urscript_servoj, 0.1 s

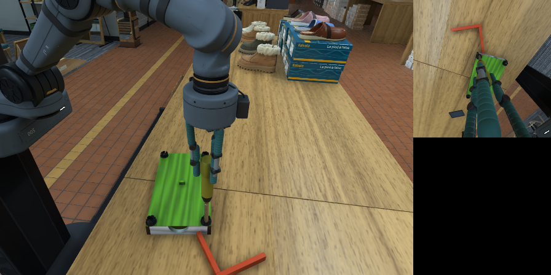R joints 7 3 40 70 -25 83 -12, 649 -98 227, 0 -1 -100, -38 -92 1, 34. Torso joints 752. Base. Camera 703 -519 610, -11 82 -57, 99 15 2
servoj([0.1179, 0.0562, 0.6922, 1.2246, -0.4314, 1.4564, -0.2014])
rq_move(188)
set_torso([0.752])
set_base([0.000, 0.000, 0.0000])

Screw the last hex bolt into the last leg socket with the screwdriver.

rq_move(206)
